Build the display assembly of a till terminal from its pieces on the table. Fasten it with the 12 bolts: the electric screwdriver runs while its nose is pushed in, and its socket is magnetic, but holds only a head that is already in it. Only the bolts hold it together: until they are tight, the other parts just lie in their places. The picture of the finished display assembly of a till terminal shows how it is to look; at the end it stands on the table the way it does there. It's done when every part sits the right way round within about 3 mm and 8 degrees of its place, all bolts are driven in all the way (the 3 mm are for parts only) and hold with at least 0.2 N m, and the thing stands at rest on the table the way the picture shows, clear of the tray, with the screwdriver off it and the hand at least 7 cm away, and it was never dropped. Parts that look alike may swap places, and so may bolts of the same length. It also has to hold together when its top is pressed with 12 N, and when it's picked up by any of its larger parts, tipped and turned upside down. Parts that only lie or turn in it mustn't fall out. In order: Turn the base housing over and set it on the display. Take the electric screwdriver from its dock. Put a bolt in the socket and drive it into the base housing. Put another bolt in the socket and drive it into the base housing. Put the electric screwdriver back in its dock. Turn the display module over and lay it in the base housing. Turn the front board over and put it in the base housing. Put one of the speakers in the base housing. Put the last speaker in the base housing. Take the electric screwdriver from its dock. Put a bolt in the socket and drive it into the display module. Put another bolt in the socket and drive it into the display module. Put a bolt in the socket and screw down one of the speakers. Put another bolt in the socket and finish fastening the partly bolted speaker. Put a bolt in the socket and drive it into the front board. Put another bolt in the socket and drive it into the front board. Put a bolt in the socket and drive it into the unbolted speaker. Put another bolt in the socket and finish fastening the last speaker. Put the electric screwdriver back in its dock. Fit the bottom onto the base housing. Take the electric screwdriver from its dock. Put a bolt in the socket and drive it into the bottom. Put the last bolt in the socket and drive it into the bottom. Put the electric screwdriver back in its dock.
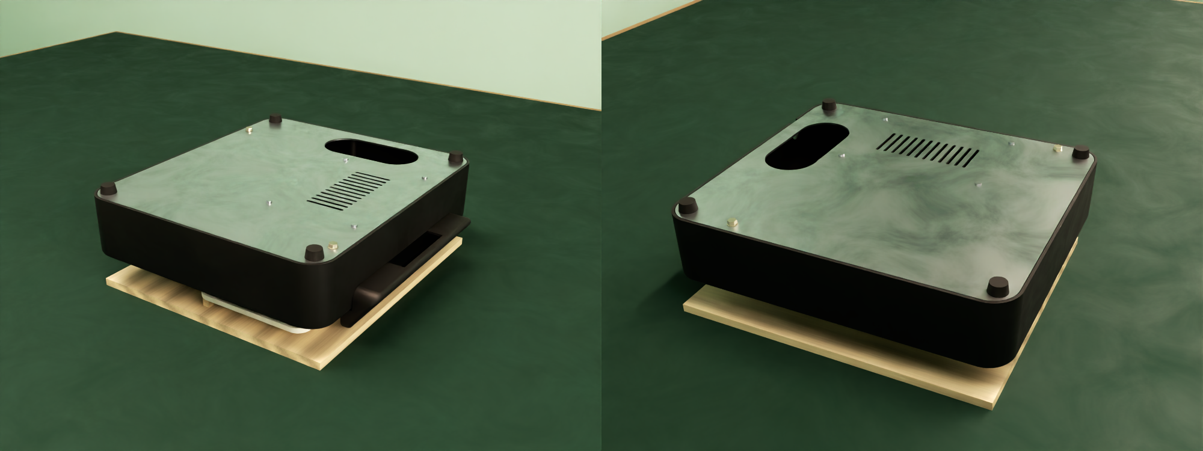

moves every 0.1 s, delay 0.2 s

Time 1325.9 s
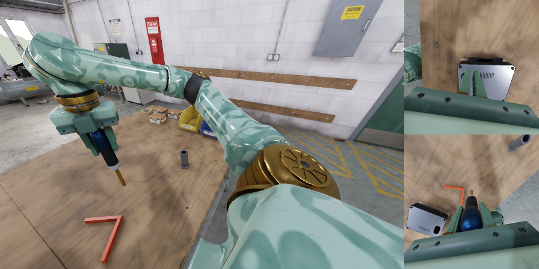C533 R434563319500600500591500542035e497527350 L377592208501600500411501545007e405536141 E436534

R496499492
hold
hold
hold
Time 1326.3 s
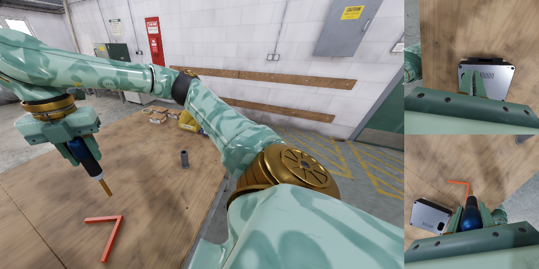C533 R429562312500600500591500542035e490526346 L377592208501600500411501545007e405536141 E436534

hold
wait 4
B501505502
B502513506
B504524510
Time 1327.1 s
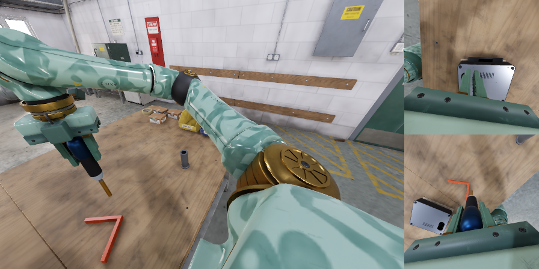C534 R429562312500600500591500542035e490526346 L377592208501600500411501545007e405536141 E436534

B506534514
B507543517
B508550521
B509557523
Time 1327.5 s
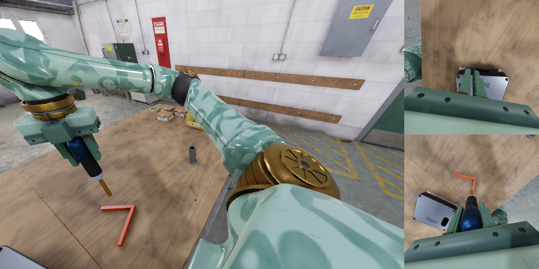C534 R429562312500600500591501542035e492526348 L377592208501600500411501545007e405536143 E436534

R500498498 B510563526
B510566527
B510567528
B510567528
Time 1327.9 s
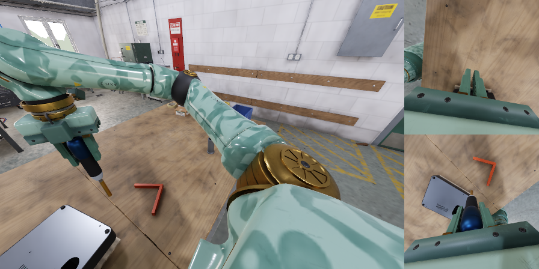C534 R429562311500600500591500542035e494526349 L377592208501600500411501545007e406536145 E436534

B510565527
B510562525
B509556523
B508549520
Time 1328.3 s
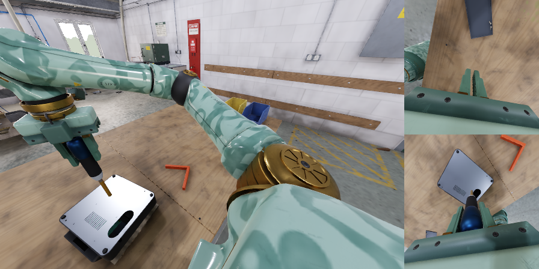C533 R429562312500600500591500542035e493526349 L377592208501600500411501545007e406536145 E436534

B507541517
B505531513
B503521509
B502511504
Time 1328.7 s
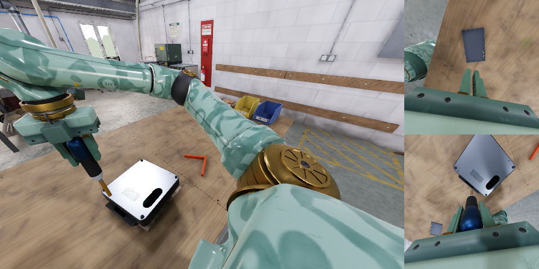C533 R429562312500600500591500542035e492526348 L377592208501600500411501545007e405536143 E436534

hold
hold
hold
hold
